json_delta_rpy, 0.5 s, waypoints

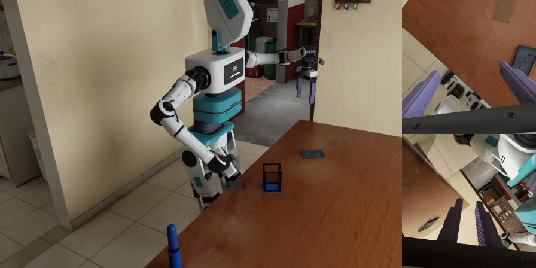R 281 -263 856, -18 90 -41, -73 16 67, 24. L 411 321 1000, 0 0 -100, 80 -59 0, 110. Base. Camera 1041 -1621 1700, -52 75 -41, 83 55 -5

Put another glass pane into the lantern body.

{"right": {"position": {"x": -15.0, "y": -17.8, "z": -7.9}, "rotation": {"roll": 15.8, "pitch": 22.0, "yaw": -22.2}}, "left": {"position": {"x": 0.0, "y": -0.1, "z": 0.0}}, "base": {"forward": 0.0, "left": 0.1, "turn_left": 0.0}}
